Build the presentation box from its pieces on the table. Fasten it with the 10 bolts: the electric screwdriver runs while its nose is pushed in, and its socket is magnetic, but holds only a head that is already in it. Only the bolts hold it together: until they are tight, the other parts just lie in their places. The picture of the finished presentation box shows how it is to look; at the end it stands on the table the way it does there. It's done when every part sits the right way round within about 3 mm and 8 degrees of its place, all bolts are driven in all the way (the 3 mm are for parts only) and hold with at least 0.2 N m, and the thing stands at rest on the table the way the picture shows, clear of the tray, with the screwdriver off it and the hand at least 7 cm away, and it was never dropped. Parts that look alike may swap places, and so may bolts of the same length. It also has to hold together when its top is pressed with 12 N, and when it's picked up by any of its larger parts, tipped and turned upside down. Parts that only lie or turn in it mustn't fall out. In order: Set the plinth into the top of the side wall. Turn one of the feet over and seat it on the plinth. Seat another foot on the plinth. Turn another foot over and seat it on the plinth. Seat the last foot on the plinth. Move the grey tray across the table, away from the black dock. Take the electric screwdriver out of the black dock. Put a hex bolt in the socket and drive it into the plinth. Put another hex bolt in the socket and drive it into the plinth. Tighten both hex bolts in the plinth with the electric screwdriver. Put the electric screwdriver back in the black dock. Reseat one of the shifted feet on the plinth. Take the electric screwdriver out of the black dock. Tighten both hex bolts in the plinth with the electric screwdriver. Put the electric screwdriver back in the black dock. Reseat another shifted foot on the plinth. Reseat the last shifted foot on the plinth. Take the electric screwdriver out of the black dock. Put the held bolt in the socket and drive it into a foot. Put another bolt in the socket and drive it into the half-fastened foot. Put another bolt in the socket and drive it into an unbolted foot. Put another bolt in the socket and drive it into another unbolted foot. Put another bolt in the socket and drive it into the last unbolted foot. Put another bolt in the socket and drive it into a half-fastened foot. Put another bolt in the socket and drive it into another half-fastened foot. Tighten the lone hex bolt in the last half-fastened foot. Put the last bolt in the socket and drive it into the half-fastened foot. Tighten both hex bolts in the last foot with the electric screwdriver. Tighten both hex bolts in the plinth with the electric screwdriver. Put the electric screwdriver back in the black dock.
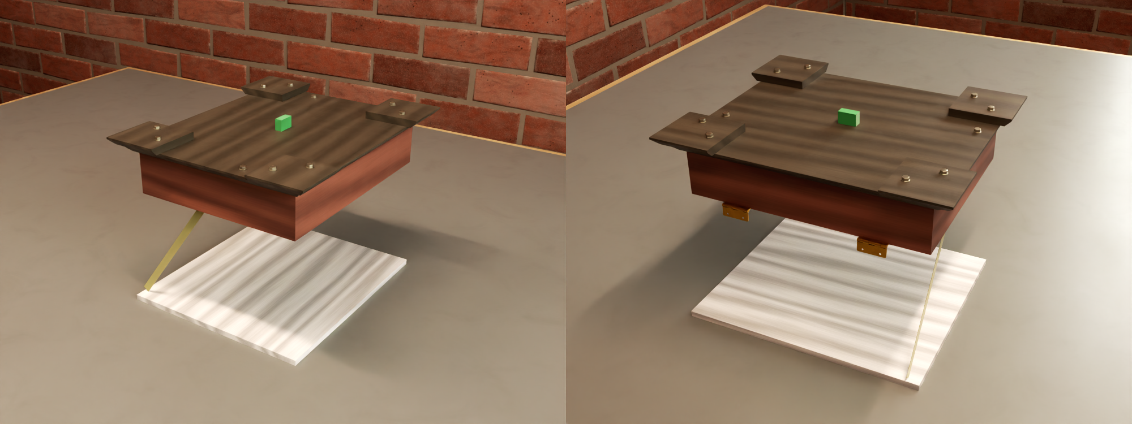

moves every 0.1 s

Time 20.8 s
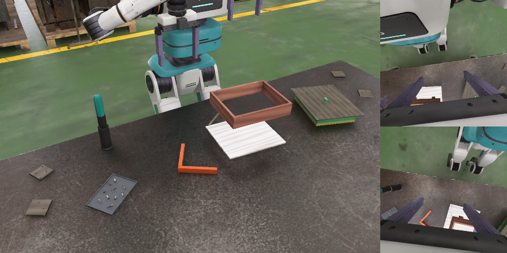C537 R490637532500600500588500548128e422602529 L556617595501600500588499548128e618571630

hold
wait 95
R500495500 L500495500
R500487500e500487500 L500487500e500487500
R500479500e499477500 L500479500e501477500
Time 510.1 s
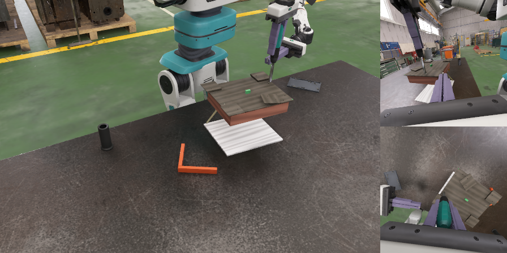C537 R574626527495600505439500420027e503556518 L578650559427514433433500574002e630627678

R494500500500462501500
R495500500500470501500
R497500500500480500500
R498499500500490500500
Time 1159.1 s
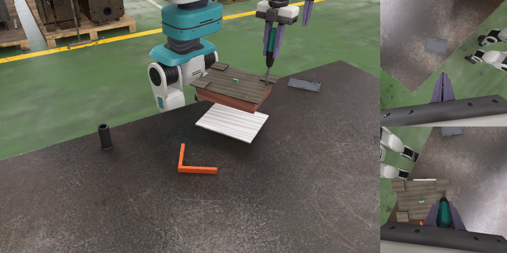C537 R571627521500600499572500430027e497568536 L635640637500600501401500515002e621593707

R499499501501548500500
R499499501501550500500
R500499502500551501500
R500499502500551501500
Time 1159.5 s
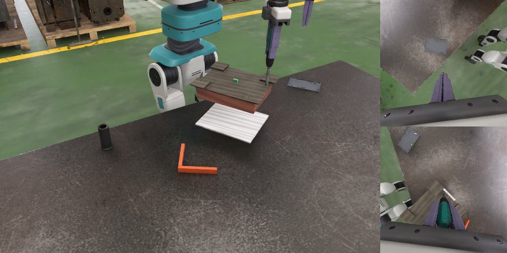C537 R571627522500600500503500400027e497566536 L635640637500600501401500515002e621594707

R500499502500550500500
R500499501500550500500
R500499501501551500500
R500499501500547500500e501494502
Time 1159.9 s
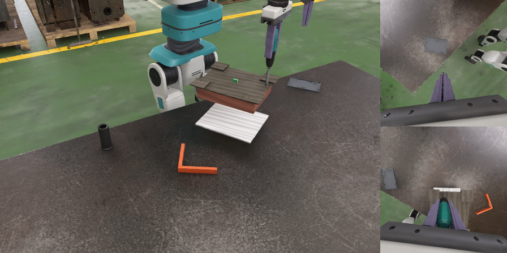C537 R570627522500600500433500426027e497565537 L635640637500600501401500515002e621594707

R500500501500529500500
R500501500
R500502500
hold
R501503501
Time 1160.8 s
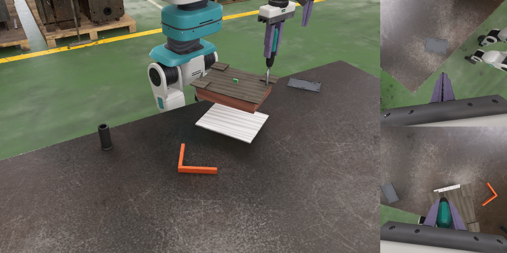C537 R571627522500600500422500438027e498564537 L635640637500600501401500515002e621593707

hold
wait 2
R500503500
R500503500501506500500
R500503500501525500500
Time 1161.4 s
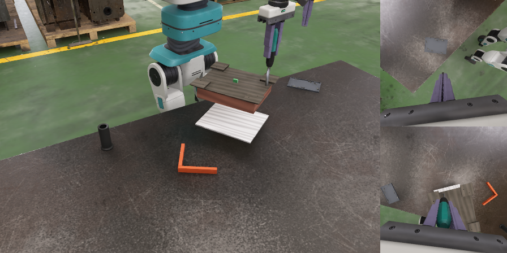C537 R571627522500600500419500441027e497564537 L635640637500600501401500515002e621593707

R500503501500541500500
R501503501500547500500
R501503500500547500500
R500503500501544500500
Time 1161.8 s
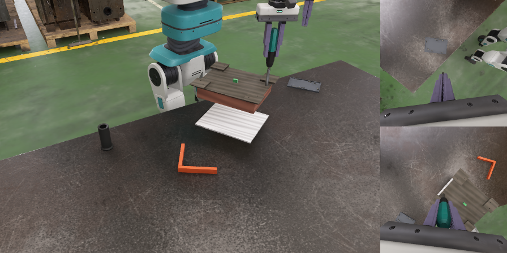C537 R571627523500600500400500504027e498563538 L635640637500600501401500515002e621593707

R500502499501542500500
R500502499501539501500
R500503500500535501500
R500503500500531501500
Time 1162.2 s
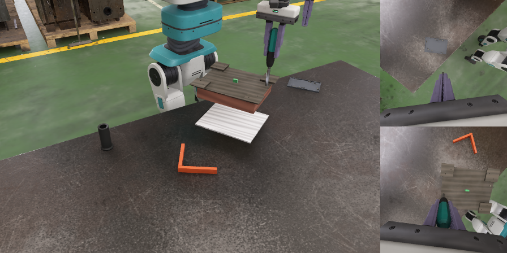C537 R571627523500600500419500559027e498562538 L635640637500600501401500515002e621593707

R500502500500526500500e501495502
R499503500500521500500
R499503500500517501500
R499502500500511501500
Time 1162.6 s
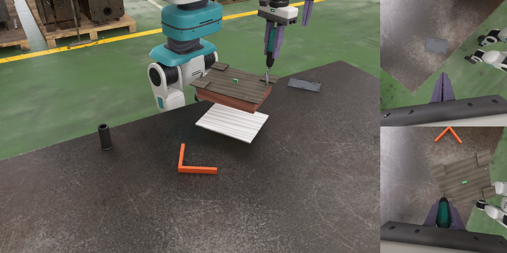C537 R571627523501600500443501582027e498560539 L635640637500600501401500515002e621593707

R499501500500506501500
R499500500
R499499500
hold
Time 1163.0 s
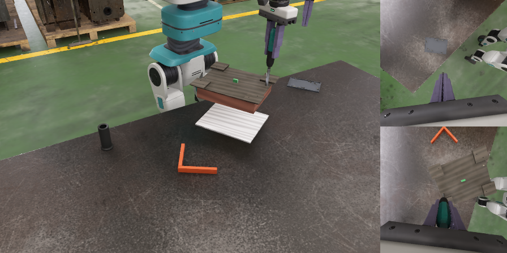C537 R572627523501600500448501585027e498560539 L635640637500600501401500515002e621593707

hold
hold
hold
R499500500
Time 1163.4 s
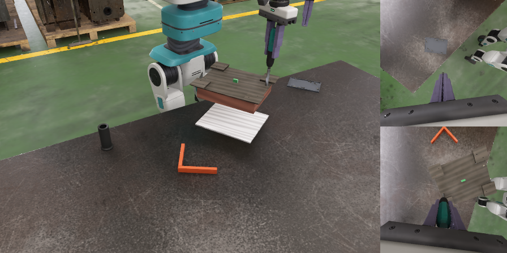C537 R572627523501600500447501585027e498560539 L635640637500600501401500515002e621593707

R499502500
hold
R500503501502505499500
R500503501501519500500
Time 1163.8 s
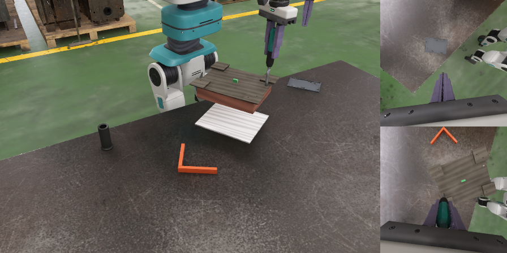C537 R571627522500600499450501587027e498560539 L634640637500600501401500515002e621593707

R501503501501528500500
R501502501501524500500
R500502501501516500500
R500500501501508500500
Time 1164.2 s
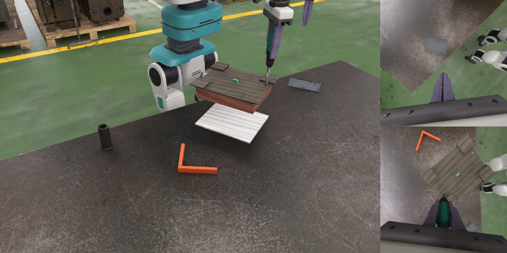C537 R571627522500600499482501598027e498559540 L635640637500600501401500515002e621593707

R500499501
R500499501
R500499501
hold
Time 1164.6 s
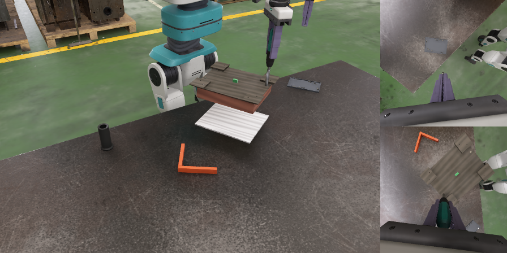C537 R571627522500600499484501599027e498559540 L635640637500600501401500515002e621593707

hold
hold
hold
hold
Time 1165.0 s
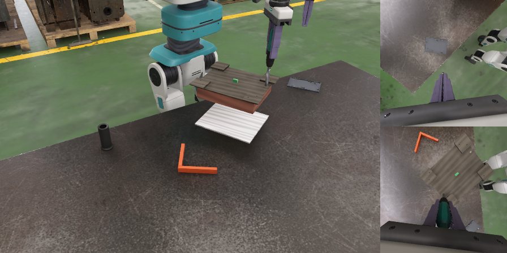C537 R571627522500600499484501599027e498559540 L635640637500600501401500515002e621593707

hold
hold
hold
hold
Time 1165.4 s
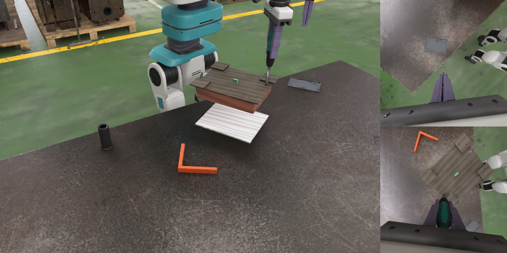C537 R572627522500600500484500599027e498559540 L635640637500600501401500515002e621593707

hold
hold
hold
hold
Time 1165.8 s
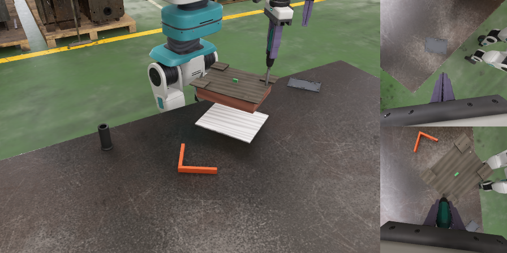C537 R572627522500600500484500599027e499559540 L635640637500600501401500515002e621593707

hold
hold
hold
hold
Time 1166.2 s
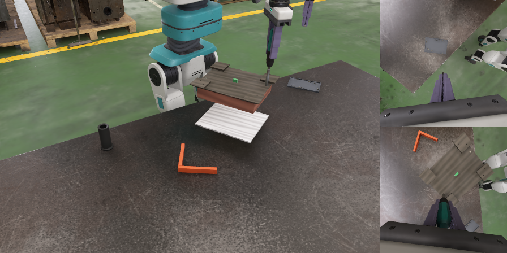C537 R572627522501600501484500599027e498559540 L635640637500600501401500515002e621593707

hold
hold
hold
hold
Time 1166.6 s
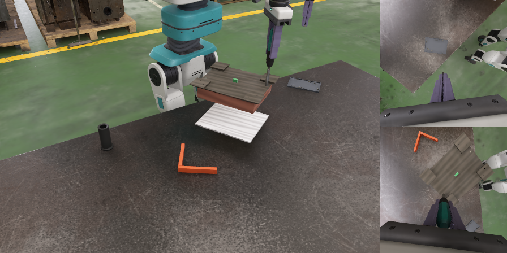C537 R572627522500600500484500599027e499559540 L635640637500600501401500515002e621593707

hold
hold
hold
hold
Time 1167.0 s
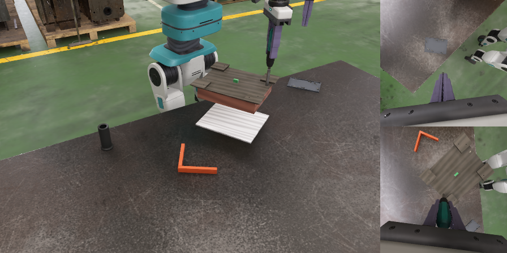C537 R572627522501600499484501599027e498559539 L635640637500600501401500515002e621593707

hold
hold
R499499500500500501500
hold
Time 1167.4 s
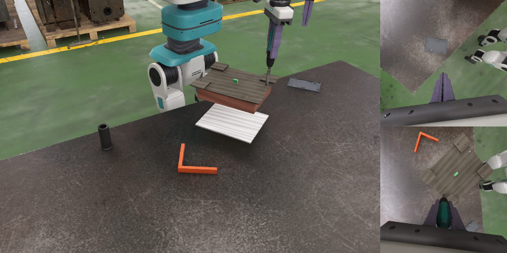C537 R572627522500600500484501599027e498559540 L635640637500600501401500515002e621593707

hold
hold
hold
hold
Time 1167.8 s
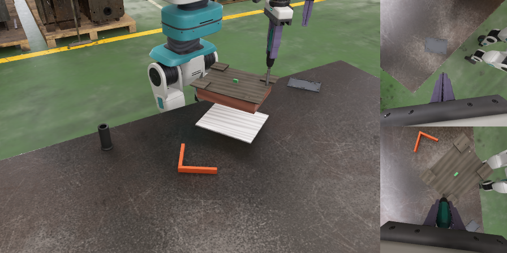C537 R572627522500600500484500599027e499559540 L635640637500600501401500515002e621593707

hold
hold
hold
hold
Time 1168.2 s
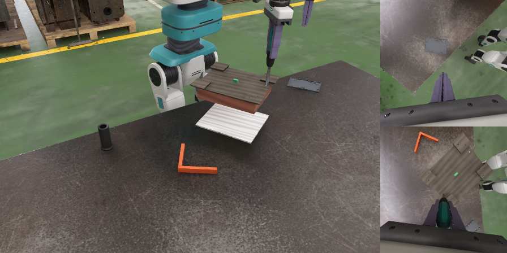C537 R572627522500600500484500599027e499559540 L635640637500600501401500515002e621593707

hold
hold
hold
hold
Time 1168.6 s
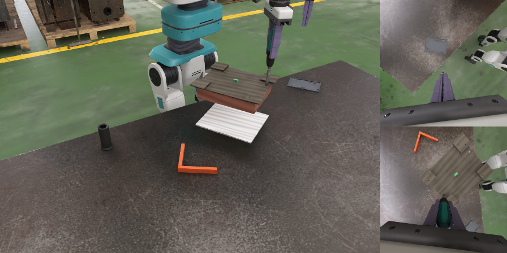C537 R572627522500600500484500599027e499559540 L635640637500600501401500515002e621593707

R500501500500500500500
R500500500
hold
hold
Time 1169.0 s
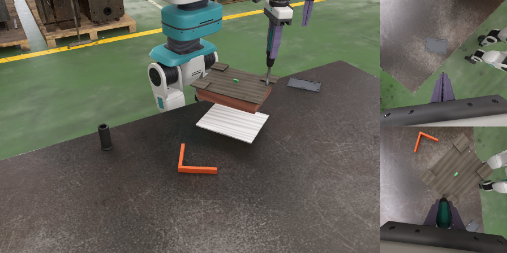C537 R572627522500600500484500599026e498559540 L635640637500600501401500515002e621593707

hold
hold
R501501501
hold
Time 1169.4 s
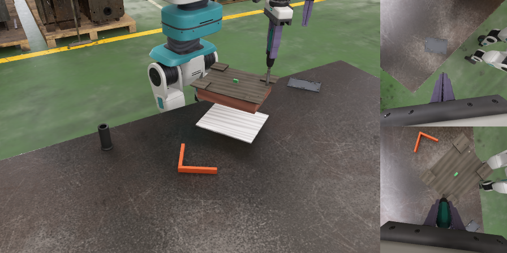C537 R571627522500600499484501599026e498559540 L635640637500600501401500515002e621593707

hold
R501502500
R501501501
hold
